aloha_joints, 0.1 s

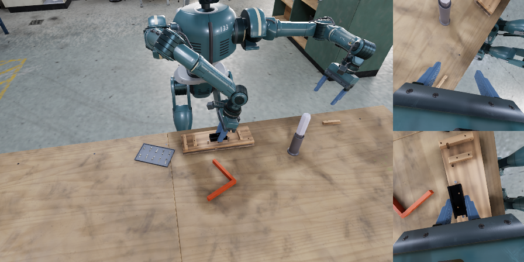R joints 111 -6 -131 85 -64 70 166, 429 -15 67, 0 -31 -95, -100 0 0, 29. L joints 60 85 -50 94 -71 96 -57, 389 438 183, 0 -36 -93, -93 -34 13, 81. Torso joints 324. Base. Camera 1138 -212 819, -70 10 -70, 16 99 -2
[1.039, 1.485, -0.878, 1.648, -1.233, 1.670, -1.001, 0.74, 1.946, -0.110, -2.280, 1.489, -1.118, 1.223, 2.895, 0.27, 0.324, 0.000, 0.000, 0.000]

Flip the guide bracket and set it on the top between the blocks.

[0.974, 1.512, -0.926, 1.649, -1.368, 1.583, -0.938, 0.74, 1.947, -0.110, -2.279, 1.490, -1.118, 1.224, 2.895, 0.00, 0.324, 0.000, 0.000, 0.000]
